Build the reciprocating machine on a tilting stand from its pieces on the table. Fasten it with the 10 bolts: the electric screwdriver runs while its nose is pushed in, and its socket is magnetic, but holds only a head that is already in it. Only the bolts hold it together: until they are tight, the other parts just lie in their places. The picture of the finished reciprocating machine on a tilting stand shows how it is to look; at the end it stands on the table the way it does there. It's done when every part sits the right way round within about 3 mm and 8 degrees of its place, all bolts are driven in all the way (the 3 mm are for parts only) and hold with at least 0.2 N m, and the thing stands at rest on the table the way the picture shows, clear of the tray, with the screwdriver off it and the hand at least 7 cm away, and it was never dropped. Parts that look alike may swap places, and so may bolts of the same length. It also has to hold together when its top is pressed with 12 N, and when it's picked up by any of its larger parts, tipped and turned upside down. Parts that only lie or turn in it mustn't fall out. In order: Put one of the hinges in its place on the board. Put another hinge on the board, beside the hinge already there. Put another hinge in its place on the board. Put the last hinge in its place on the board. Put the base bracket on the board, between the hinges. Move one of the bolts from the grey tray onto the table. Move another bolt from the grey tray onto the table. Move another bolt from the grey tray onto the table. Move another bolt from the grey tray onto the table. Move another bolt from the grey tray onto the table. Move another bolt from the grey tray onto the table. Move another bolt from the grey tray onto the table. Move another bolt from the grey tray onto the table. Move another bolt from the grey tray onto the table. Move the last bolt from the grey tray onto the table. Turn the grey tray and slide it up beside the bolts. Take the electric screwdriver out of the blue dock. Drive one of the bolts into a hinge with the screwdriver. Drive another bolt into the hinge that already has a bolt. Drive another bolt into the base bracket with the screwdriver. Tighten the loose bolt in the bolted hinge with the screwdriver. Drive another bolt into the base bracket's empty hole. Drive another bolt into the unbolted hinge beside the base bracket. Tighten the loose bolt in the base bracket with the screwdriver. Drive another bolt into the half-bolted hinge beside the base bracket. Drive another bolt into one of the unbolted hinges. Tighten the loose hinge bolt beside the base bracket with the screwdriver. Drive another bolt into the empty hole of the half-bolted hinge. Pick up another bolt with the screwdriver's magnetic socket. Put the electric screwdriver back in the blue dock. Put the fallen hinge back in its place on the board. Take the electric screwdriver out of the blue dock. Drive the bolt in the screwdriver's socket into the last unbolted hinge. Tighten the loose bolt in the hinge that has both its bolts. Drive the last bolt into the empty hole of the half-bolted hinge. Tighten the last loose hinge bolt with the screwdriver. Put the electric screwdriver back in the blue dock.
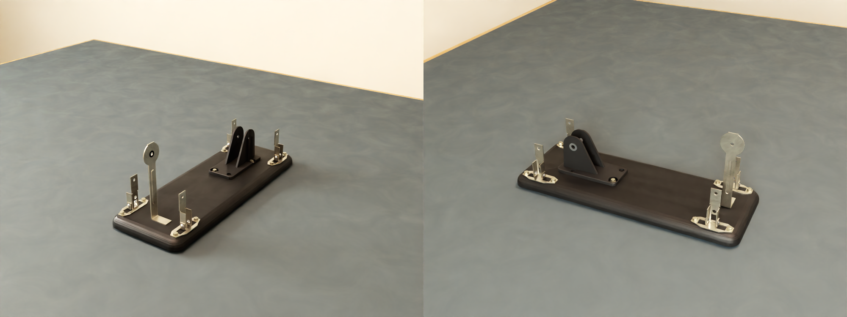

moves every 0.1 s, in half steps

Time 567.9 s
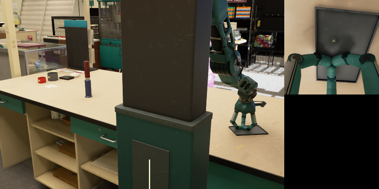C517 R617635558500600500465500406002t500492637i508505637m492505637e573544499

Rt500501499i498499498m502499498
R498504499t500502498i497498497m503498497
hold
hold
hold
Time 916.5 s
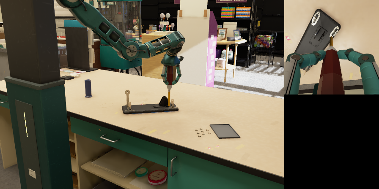C517 R537593623496600496524498403024t500479651i518511651m484509651e484543581

R500502500t499526485i483476486m518479485
R500504500t499526485i483476486m518479485
R500504500t499526485i483476486m518479485
R500504500t499526485i483476486m518479485
R500502500t499526485i483476486m518479485
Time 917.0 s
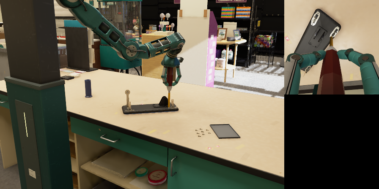C517 R537595623495600496524498403024t500479651i518511651m484509651e484544581

Rt499526485i483476486m518479485
Rt499526485i483476486m518479485
Rt499526485i483476486m518479485
Rt499526485i483476486m518479485
Rt499526485i483476486m518479485
Rt499526485i483476486m518479485
Rt499526485i483476486m518479485
Rt499526485i483476486m518479485
Rt499526485i483476485m518479485
Rt499526485i483476485m518479485
Rt499526485i483476485m518479485
Rt499526485i483476486m518479485
R500496500t499526485i483476486m518479485
Rt499526485i483476486m518479485
R500498500t499526485i483476486m518479485
R500500500t499526485i483476486m518479485
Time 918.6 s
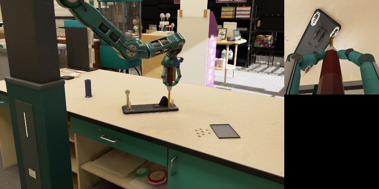C517 R537595623496600496524498403024t500479651i518511651m484509651e484543581

R500502500t499526485i483476486m518479485
R498504499t499526485i483476485m518479485
Rt499526486i483476486m518479486
R498504499t499526486i483476486m518479486
Rt499526485i483476486m518479485
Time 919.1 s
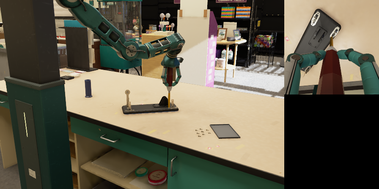C517 R537595623496600497524498403024t500479651i518511651m484509651e483544581

Rt499526485i483476486m518479485
Rt499526486i483476486m518479486
Rt499526486i483476486m518479486
Rt499526486i483476486m518479486
Rt499526485i483476486m518479486
Rt499526485i483476486m518479486
Rt499526486i483476486m518479486
Rt499526486i483476486m518479486
R501506498t499526485i483476486m518479486
R501508498t499526485i483476486m518479486
R500510500t499526485i483476486m518479486
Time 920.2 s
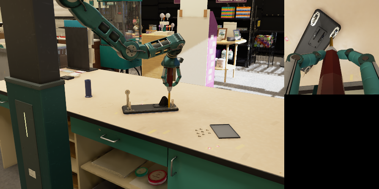C517 R537595623496600497524498403024t500479651i518511651m484509651e484543581

R498510499t499526486i483476486m518479486
Rt499526486i483476486m518479486
Rt499526485i483476486m518479486
R500508500t499526485i483476486m518479486
Rt499526485i483476486m518479486
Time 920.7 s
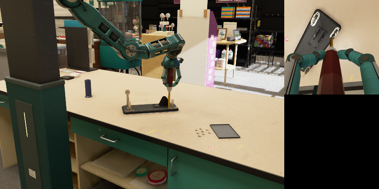C517 R537596623496600497524498403024t500479651i518511651m484509651e484544581

Rt499526485i483476486m518479486
Rt499526485i483476486m518479486
R498508499t499526485i483476486m518479486
R496508499t499526486i483476486m518479486
Rt499526485i483476486m518479486
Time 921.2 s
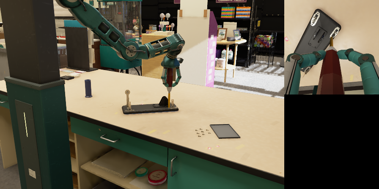C517 R537596623496600497524498403024t500479651i518511651m484509651e483544581

R499506497t499526485i483476486m518479486
R501506498t499526485i483476486m518479486
Rt499526485i483476486m518479486
Rt499526486i483476486m518479486
Rt499526486i483476486m518479486
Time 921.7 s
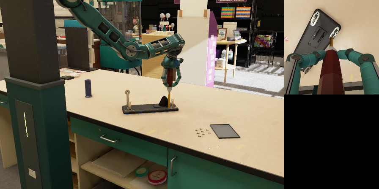C517 R537596623496600497524498403024t500479651i518511651m484509651e483544581

R500504500t499526485i483476486m518479486
R500502500t499526485i483476486m518479486
R500500500t499526485i483476486m518479486
R500500500t499526485i483476486m518479486
Rt499526485i483476486m518479486
Rt499526486i483476486m518479486
Rt499526486i483476486m518479486
Rt499526485i483476486m518479486
Rt499526485i483476486m518479486
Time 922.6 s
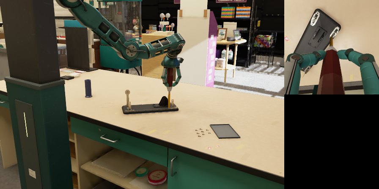C517 R537595623496600496524498403024t500479651i518511651m484509651e484544581

Rt499526485i483476486m518479486
Rt499526486i483476486m518479486
Rt499526486i483476486m518479486
Rt499526485i483476486m518479486
Rt499526485i483476486m518479486
Rt499526485i483476486m518479486
Rt499526485i483476486m518479486
Rt499526485i483476485m518479486
Rt499526485i483476485m518479486
Rt499526485i483476486m518479486
Rt499526485i483476486m518479486
Rt499526485i483476486m518479486
Rt499526485i483476486m518479486
Rt499526485i483476485m518479486
Rt499526485i483476485m518479486
Rt499526485i483476486m518479486
Rt499526485i483476486m518479486
Rt499526485i483476486m518479486
Rt499526485i483476485m518479486
Rt499526485i483476485m518479486
Rt499526485i483476485m518479486
Rt499526485i483476486m518479486
Rt499526485i483476486m518479486
Rt499526485i483476485m518479486
Rt499526485i483476485m518479486
Rt499526485i483476485m518479486
Rt499526485i483476485m518479486
Rt499526485i483476485m518479486
Rt499526485i483476485m518479486
Rt499526485i483476485m518479486
Rt499526485i483476485m518479486
Rt499526485i483476485m518479486
Rt499526485i483476485m518479486
Rt499526485i483476485m518479486
Rt499526485i483476485m518479486
Rt499526485i483476485m518479486
Rt499526485i483476485m518479486
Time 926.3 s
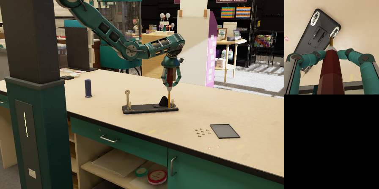C517 R537595623496600496524498403024t500479651i518511651m484509651e484544581

Rt499526485i483476485m518479486
Rt499526485i483476485m518479486
Rt499526485i483476485m518479486
Rt499526485i483476485m518479486
R500506500t499526485i483476485m518479486
R500508500t499526485i483476485m518479486
R498508499t499526485i483476485m518479486
R498508499t499526485i483476486m518479486
R500508500t499526485i483476486m518479486
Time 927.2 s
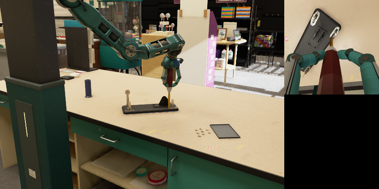C517 R537596623496600497524498403024t500479651i518511651m484509651e483544581

R500508500t499526485i483476486m518479486
R500510500t499526485i483476486m518479486
Rt499526485i483476486m518479486
Rt499526485i483476486m518479486
R500510500t499526485i483476486m518479486
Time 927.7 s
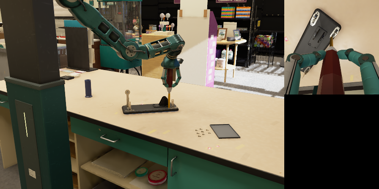C517 R537597623496600497524498403024t500479651i518511651m484509651e483544581

Rt499526485i483476486m518479486
Rt499526485i483476486m518479486
Rt499526485i483476486m518479486
Rt499526485i483476486m518479486
R501508498t499526485i483476486m518479486
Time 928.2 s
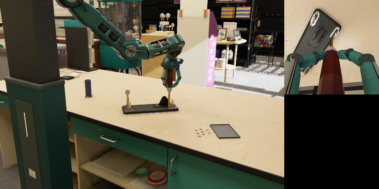C517 R537597623496600497524498403024t500479651i518511651m484509651e483544581

Rt499526485i483476486m518479486
Rt499526485i483476486m518479486
Rt499526485i483476485m518479486
Rt499526485i483476485m518479486
Rt499526485i483476486m518479486
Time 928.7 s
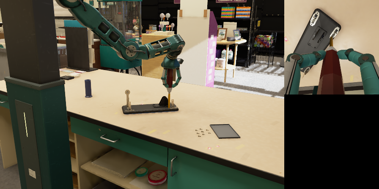C517 R537597623496600497524498403024t500479651i518511651m484509651e483544580

Rt499526485i483476486m518479486
Rt499526485i483476486m518479486
Rt499526485i483476486m518479486
R500508500t499526485i483476486m518479486
Rt499526485i483476486m517479486
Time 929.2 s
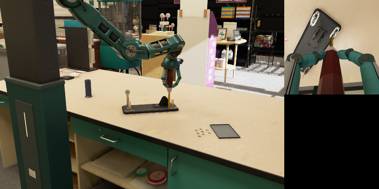C517 R537597623496600497525498403024t500479651i518511651m484509651e483544580

Rt499526485i483476486m518479486
Rt499526485i483476486m518479486
Rt499526485i483476486m518479486
Rt499526485i483476486m518479486
Rt499526485i483476486m518479486
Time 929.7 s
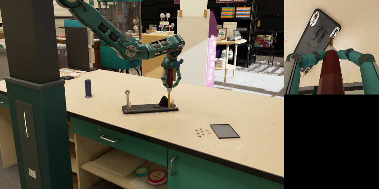C517 R537597623496600497524498403024t500479651i518511651m484509651e483544581

Rt499526485i483476486m518479486
Rt499526485i483476486m518479486
Rt499526485i483476486m517479486
Rt499526485i483476486m517479486
Rt499526485i483476486m518479486
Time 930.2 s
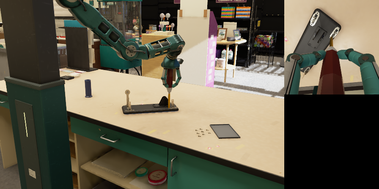C517 R537597623496600497524498403024t500479651i518511651m484509651e483544580

Rt499526485i483476486m518479486
Rt499526485i483476486m518479486
Rt499526485i483476486m517479486
Rt499526485i483476486m517479486
Rt499526485i483476486m518479486
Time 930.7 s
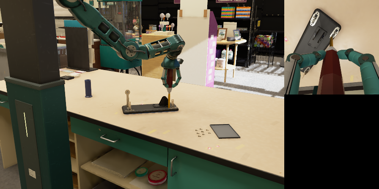C517 R537597623496600497524498403024t500479651i518511651m484509651e483544580

Rt499526485i483476486m518479486
Rt499526485i483476486m518479486
Rt499526485i483476486m517479486
Rt499526485i483476486m517479486
Rt499526485i483476486m518479486
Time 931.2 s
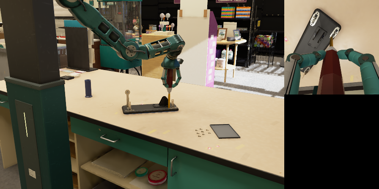C517 R537597623496600497524498403024t500479651i518511651m484509651e483544580

Rt499526485i483476486m518479486
Rt499526485i483476486m518479486
Rt499526485i483476486m517479486
Rt499526485i483476486m517479486
Rt499526485i483476486m518479486
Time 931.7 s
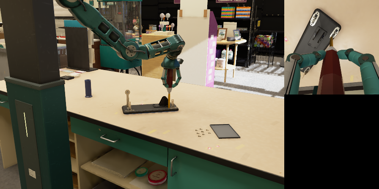C517 R537597623496600497524498403024t500479651i518511651m484509651e483544580

Rt499526485i483476486m518479486
Rt499526485i483476486m518479486
Rt499526485i483476486m517479486
Rt499526485i483476486m517479486
Rt499526485i483476486m518479486
